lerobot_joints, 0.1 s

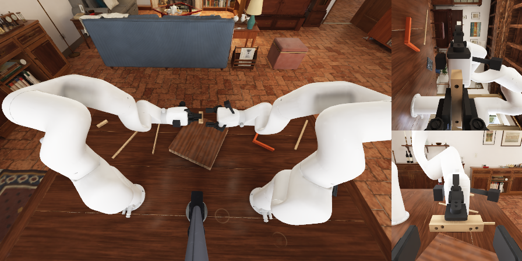R joints 64 1 -57 148 96 87 32, 400 -48 246, 1 100 0, 100 -1 0, 87. L joints 42 2 -28 146 102 84 -59, 400 9 243, 0 -100 0, 0 0 100, 11. Camera -87 2 799, 59 2 -81, 3 -100 0
{"right_j1.pos": 63.8, "right_j2.pos": 0.6, "right_j3.pos": -57.1, "right_j4.pos": 147.8, "right_j5.pos": 96.2, "right_j6.pos": 86.7, "right_j7.pos": 31.6, "right_grip.pos": 98, "left_j1.pos": 41.8, "left_j2.pos": 2.2, "left_j3.pos": -28.2, "left_j4.pos": 146.1, "left_j5.pos": 102.0, "left_j6.pos": 83.7, "left_j7.pos": -58.9, "left_grip.pos": 12}

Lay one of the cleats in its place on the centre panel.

{"right_j1.pos": 62.3, "right_j2.pos": 0.4, "right_j3.pos": -58.1, "right_j4.pos": 147.9, "right_j5.pos": 93.4, "right_j6.pos": 87.8, "right_j7.pos": 31.8, "right_grip.pos": 98, "left_j1.pos": 41.6, "left_j2.pos": 0.0, "left_j3.pos": -28.3, "left_j4.pos": 145.9, "left_j5.pos": 97.7, "left_j6.pos": 79.8, "left_j7.pos": -56.6, "left_grip.pos": 0}
